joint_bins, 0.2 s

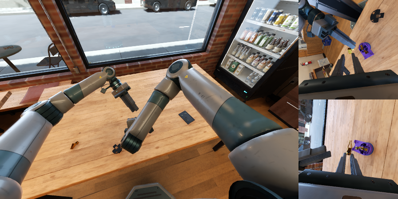R joints 86 -3 -129 122 32 -99 46, 520 27 168, 75 -5 -66, -66 -8 -75, 16. L joints 66 23 -69 75 -70 92 14, 574 27 236, -50 -50 -71, 37 61 -70, 28. Torso joints 812. Base. Camera 136 -9 778, 68 -9 -73, -13 -99 0

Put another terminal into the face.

114 141 143 125 116 124 167 0 128 128 128 128 128 128 128 56 128 128 128 128
